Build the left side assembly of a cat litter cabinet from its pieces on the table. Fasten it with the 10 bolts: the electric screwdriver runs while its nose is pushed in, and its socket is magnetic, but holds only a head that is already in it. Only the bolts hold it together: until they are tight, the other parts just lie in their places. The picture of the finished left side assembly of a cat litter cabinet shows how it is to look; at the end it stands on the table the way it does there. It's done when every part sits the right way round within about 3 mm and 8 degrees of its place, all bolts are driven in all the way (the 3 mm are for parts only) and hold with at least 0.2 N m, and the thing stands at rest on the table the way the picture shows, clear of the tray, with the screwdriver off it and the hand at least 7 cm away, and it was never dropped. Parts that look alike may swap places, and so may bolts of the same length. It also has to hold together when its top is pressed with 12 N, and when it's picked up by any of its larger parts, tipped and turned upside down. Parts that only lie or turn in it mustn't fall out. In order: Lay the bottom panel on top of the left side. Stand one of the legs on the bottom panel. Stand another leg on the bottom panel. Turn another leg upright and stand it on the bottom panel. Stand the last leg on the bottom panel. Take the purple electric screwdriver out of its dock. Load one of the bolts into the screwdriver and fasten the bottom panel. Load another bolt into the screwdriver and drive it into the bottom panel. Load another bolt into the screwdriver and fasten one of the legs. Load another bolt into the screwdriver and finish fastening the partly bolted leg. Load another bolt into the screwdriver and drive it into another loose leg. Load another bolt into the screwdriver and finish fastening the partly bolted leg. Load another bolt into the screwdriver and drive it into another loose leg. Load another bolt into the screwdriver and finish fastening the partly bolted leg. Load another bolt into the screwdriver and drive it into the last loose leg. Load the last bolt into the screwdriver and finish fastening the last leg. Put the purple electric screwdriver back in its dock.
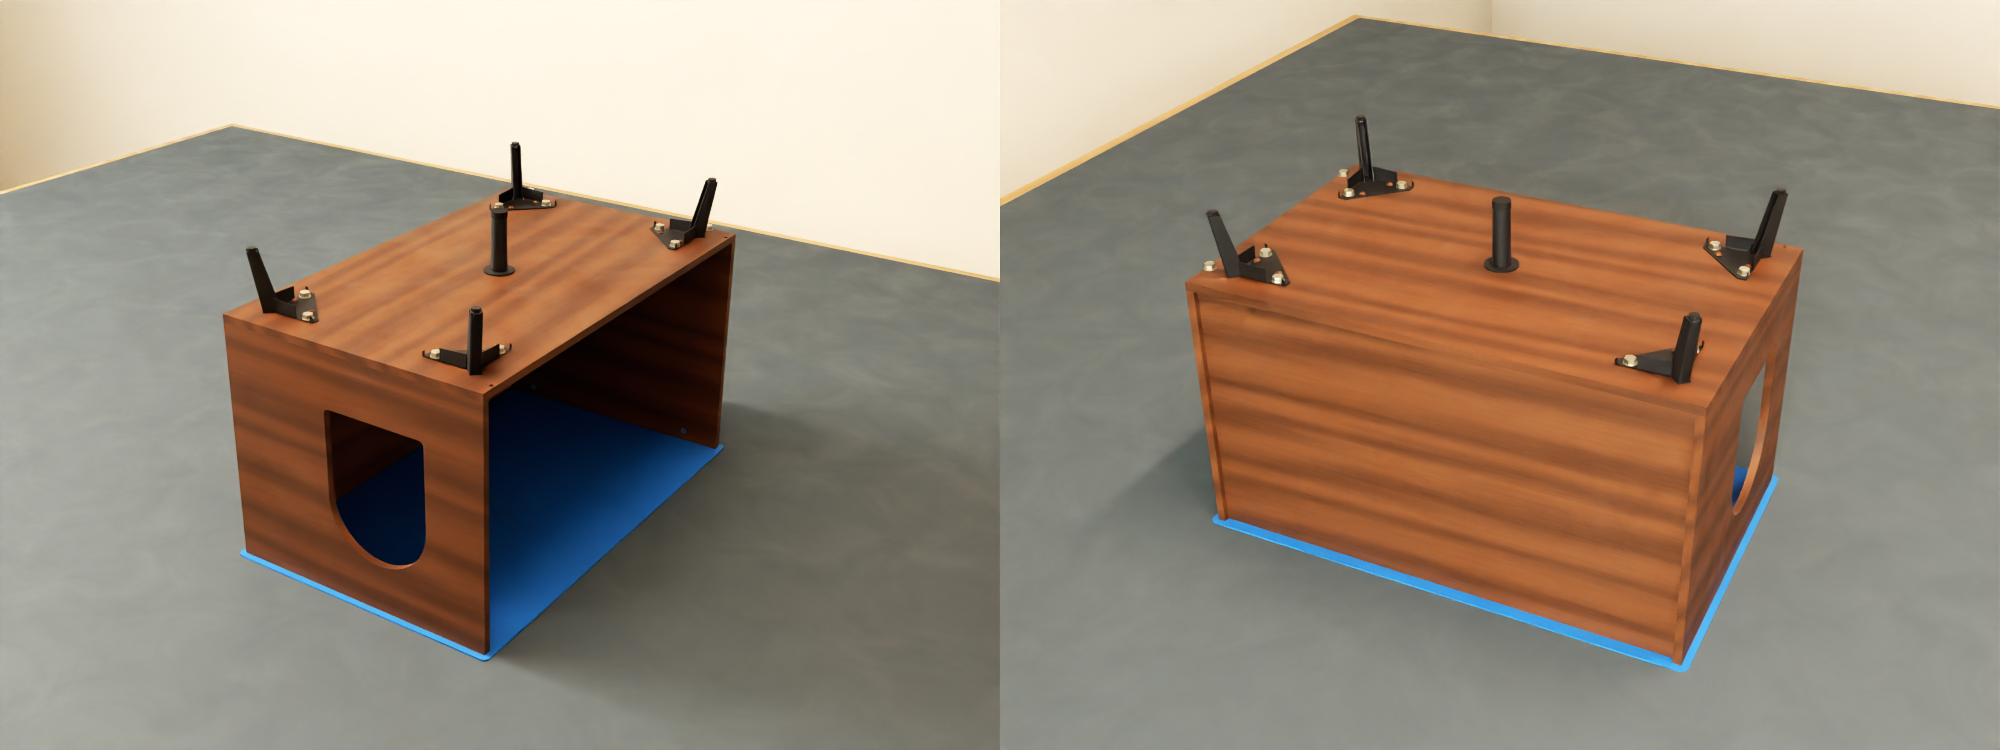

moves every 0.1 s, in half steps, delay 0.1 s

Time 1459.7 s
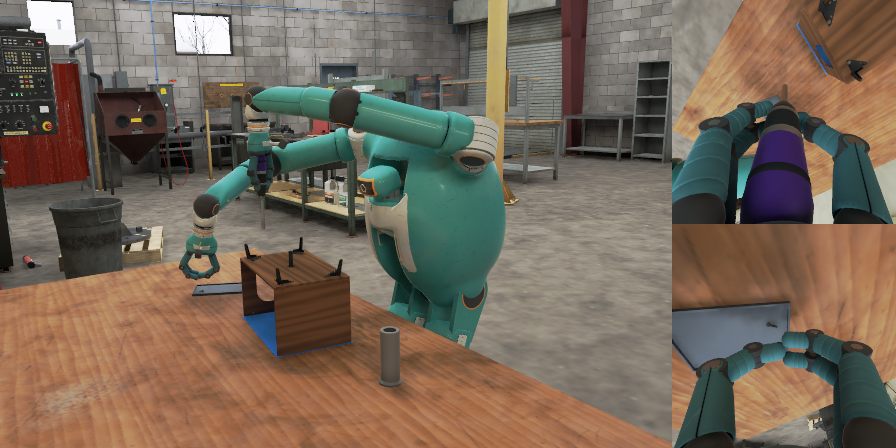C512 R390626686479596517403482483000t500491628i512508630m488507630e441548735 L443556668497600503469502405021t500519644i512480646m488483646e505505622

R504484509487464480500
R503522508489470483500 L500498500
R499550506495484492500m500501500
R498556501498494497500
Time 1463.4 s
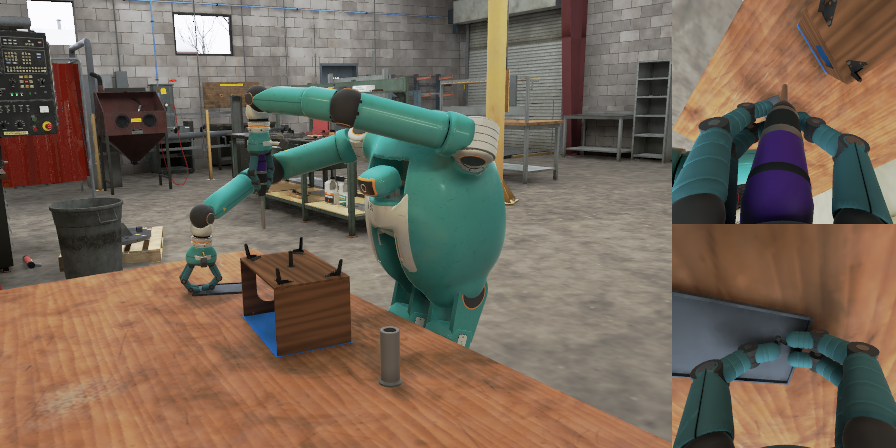C512 R391638687489599505407492464006t500488629i512510630m488511630e443554737 L443556668497600503469502405021t500519644i512480646m488483646e505505622

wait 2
Rt500499502m500502502
hold
Rt500501501i500500501m500500501
Rt500501500i500499500m500499500
Rt500503498i500498499m500498499
Rt500504498i500496499m500497499
Ri500497499m500497499
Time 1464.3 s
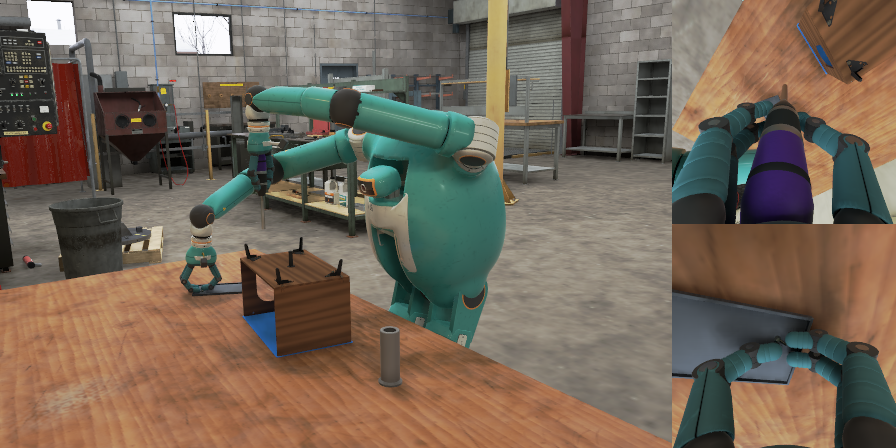C512 R391639687489599505407492464002t500490628i512509629m488509629e443554737 L443556668497600503469502405021t500519644i512480646m488483646e505505622

hold
Rt500502500i500499500m500498500
R500500500500500500500i500499500
Rt500502500i500499501
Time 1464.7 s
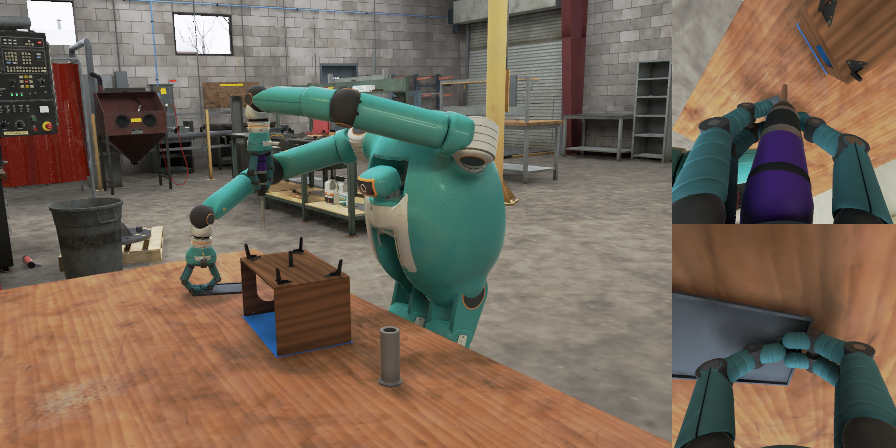C512 R391639687489599505407492464000t500493627i512507628m488507628e443554737 L443556668497600503469502405021t500519644i512480646m488483646e505505622

Ri500498501m500498500
Rt500502500 Lm500522489
Rt500501500m500499500
hold
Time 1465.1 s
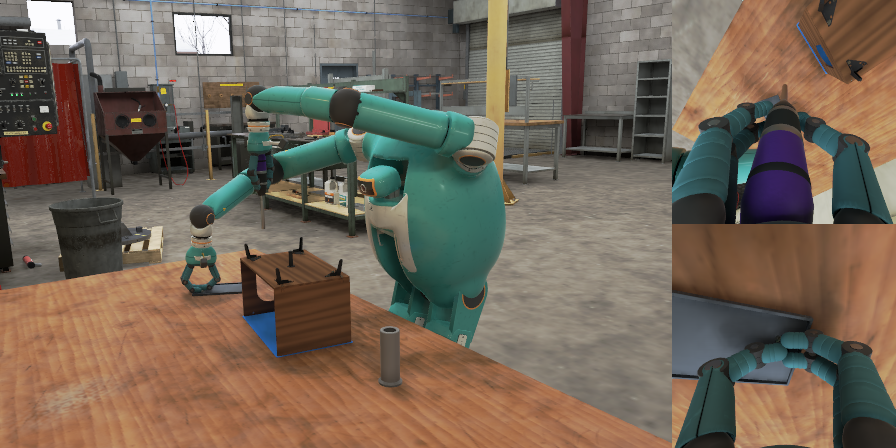C512 R391639687489599505407492464000t500494627i512505629m488505629e443554737 L443556668497600503469502405021t500519644i512480646m488483646e505505622

Li500525490
R500500500
R501492502
R501482502
R501476502
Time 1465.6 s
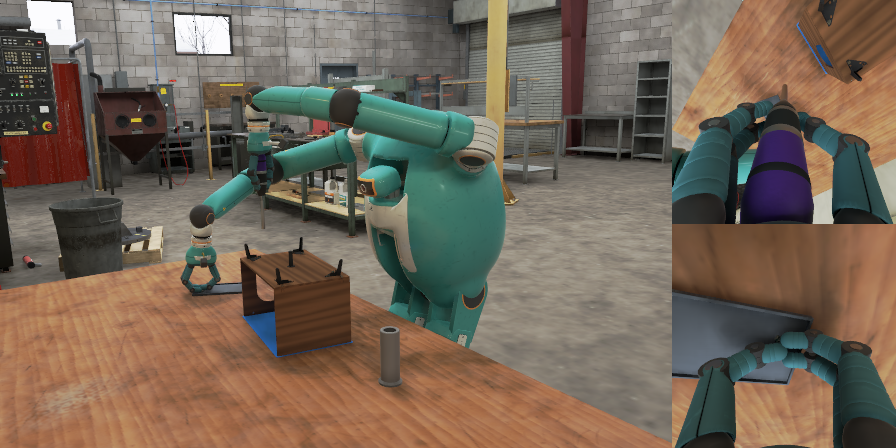C512 R391638687489599505407492464000t500494628i512505629m488505629e443553737 L443556668497600503469502405021t500519644i512480646m488483646e505505622

R501478502
R501488502
R500496500
hold
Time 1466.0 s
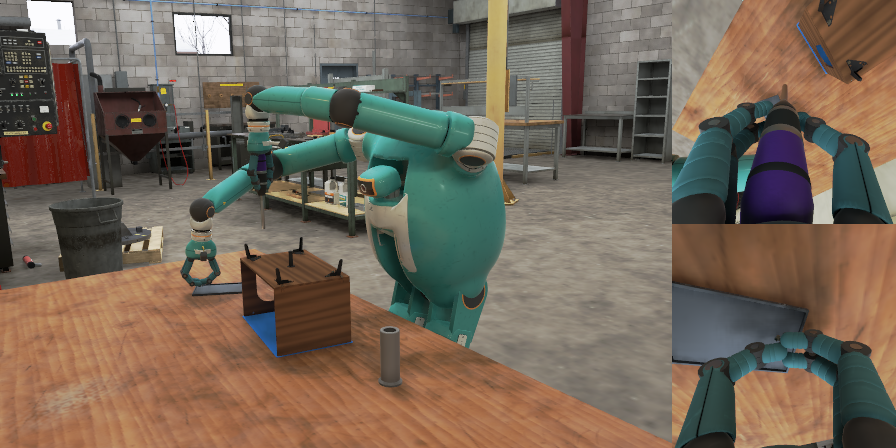C512 R391634688489599505407492464000t500494628i512505629m488505629e443551739 L443556668497600503469502405021t500519644i512480646m488483646e505505622

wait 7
R500498500
R501486502
R501468502
R506446498493504497500
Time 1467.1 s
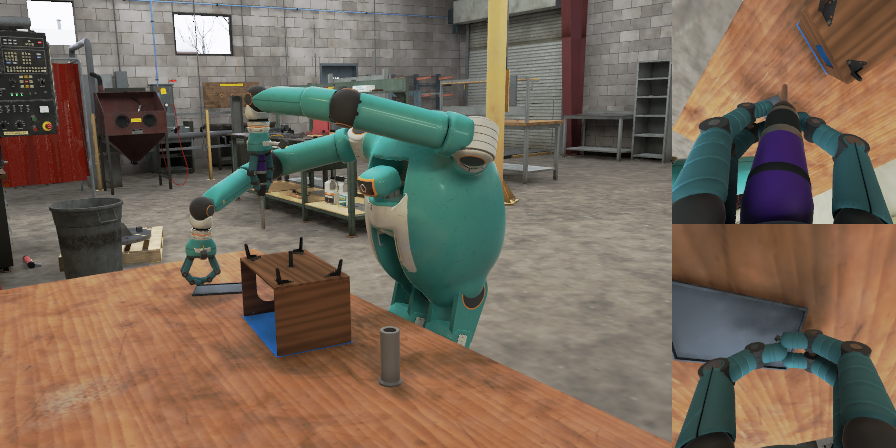C512 R391632688489599505407492464000t500494628i512505629m488505629e442550739 L443556668497600503469502405021t500519644i512480646m488483646e505505622

R515432493484508494500
R535430487468518487500t500501500
R556436483453526478500
R570446479443532468500
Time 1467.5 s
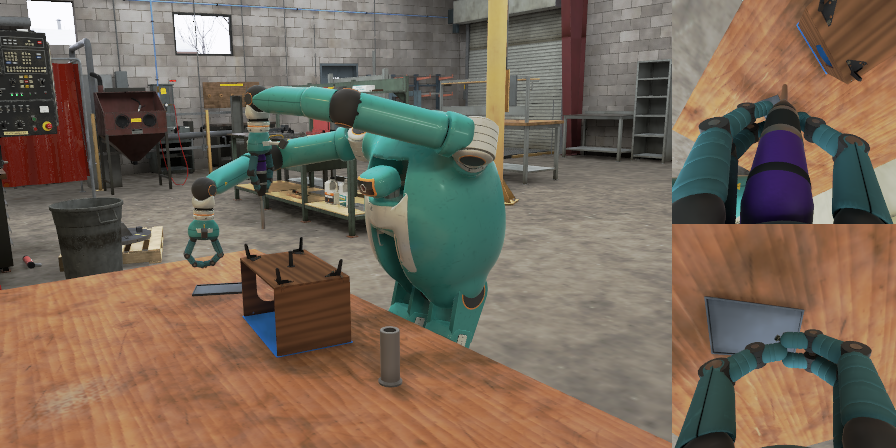C512 R397618685495599489404492474000t500494628i512505629m488505629e443544748 L443556668497600503469502405021t500519644i512480646m488483646e505505622

R576456474437534462500
R581466474437532455500i500499500
R583470477438530449500 Li500525489
R584470474440528444500
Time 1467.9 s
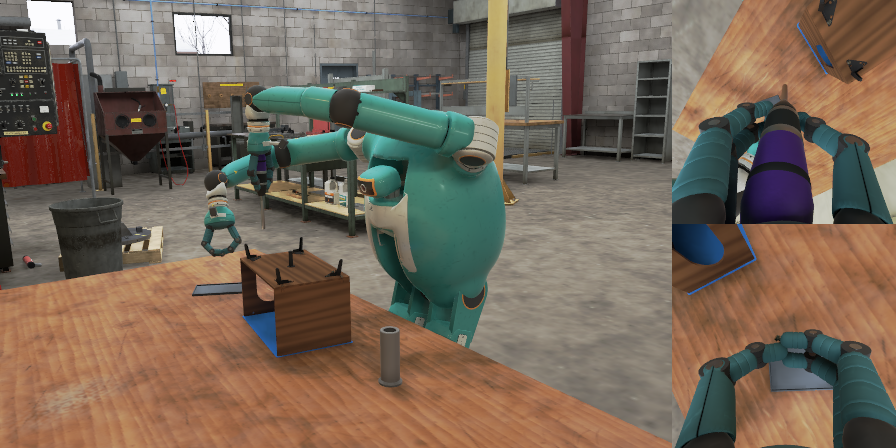C512 R414608679514584447401515496000t500495628i512505629m488505629e450544765 L443556668497600503469502405021t500519644i512480646m488483646e505505622

R581470471441526443500
R580470472444520439500
R580472472445516438500
R578474473448510438500
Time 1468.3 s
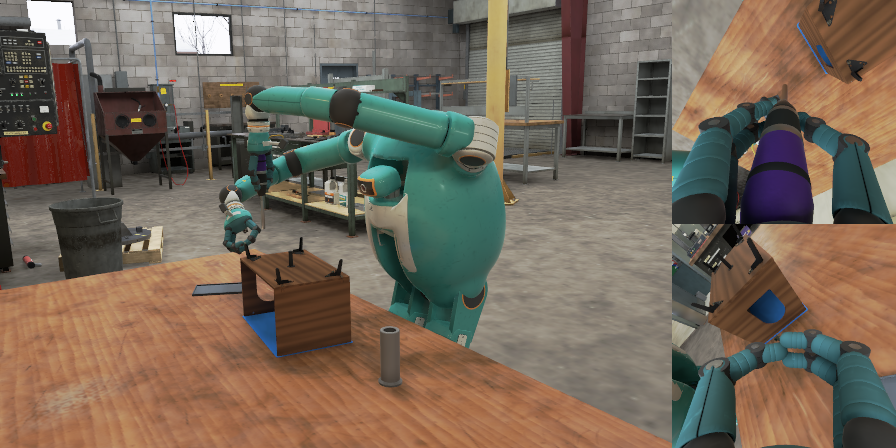C512 R431601672531545416416554498000t500495628i512505629m488505629e459553776 L443556668497600503469502405021t500519644i512480646m488483646e505505622

R571474478453506442500m500499501e542578506
R556480483464502452500t500501499m500498500
R538486489475500466500t500502499i500498499
R520492494486500483500t500503499m500497499
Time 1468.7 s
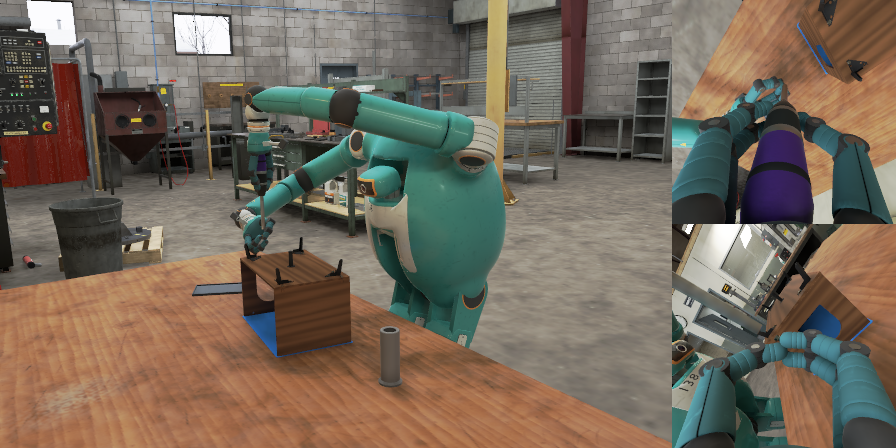C512 R445595668537505407441579481000t500495628i512504629m488505630e468568778 L443556668497600503469502405021t500519644i512480646m488483646e504505622

Ri500498499
Ri500498499
Rm500497499
Ri500497499
hold
